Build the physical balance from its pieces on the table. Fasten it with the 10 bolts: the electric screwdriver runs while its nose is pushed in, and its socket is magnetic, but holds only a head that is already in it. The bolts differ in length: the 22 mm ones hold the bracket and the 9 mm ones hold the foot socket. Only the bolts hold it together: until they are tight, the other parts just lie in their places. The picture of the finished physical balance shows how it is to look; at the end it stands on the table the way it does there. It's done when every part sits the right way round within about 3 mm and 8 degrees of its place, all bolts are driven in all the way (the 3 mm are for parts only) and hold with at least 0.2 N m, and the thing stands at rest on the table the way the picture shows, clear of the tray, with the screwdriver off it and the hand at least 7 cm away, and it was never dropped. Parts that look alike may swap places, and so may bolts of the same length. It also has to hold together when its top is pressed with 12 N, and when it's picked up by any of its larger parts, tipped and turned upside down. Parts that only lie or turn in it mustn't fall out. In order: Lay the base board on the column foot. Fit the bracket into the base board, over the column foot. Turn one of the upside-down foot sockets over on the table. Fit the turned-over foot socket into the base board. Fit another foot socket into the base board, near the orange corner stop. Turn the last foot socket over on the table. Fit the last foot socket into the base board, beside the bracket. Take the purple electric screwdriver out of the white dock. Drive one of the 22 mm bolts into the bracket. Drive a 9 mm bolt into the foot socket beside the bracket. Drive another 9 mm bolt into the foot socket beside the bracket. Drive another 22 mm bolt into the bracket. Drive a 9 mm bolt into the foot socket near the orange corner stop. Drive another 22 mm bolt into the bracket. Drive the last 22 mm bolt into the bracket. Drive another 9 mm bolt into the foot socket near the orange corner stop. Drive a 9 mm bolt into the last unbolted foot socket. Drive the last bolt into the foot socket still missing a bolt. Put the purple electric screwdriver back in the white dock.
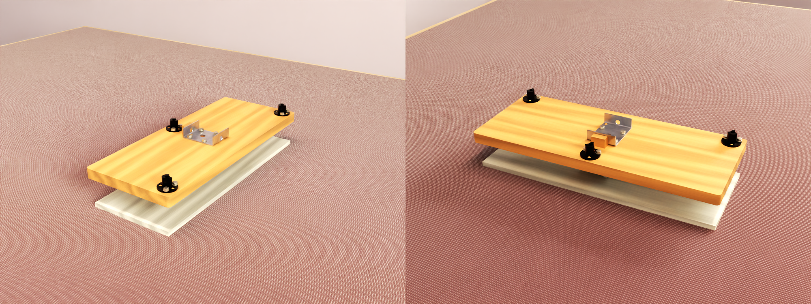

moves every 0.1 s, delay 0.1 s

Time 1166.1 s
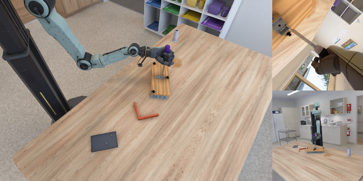C551 R558679448569506428572506569000t544576623i527549577m507548577r487545571e414693468

hold
hold
hold
hold
hold
hold
Ri500507492m500508496
hold
hold
hold
hold
hold
Ri501507493r500501498
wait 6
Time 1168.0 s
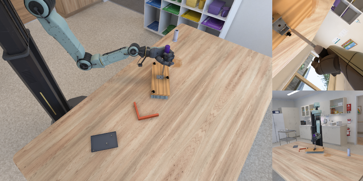C551 R558679448569506428572506569000t544576623i527549577m507548577r487545571e414693468

hold
hold
Rm501507495
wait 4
Rm500507495r500502497
hold
hold
Rm499508496
hold
Rr500502498
hold
hold
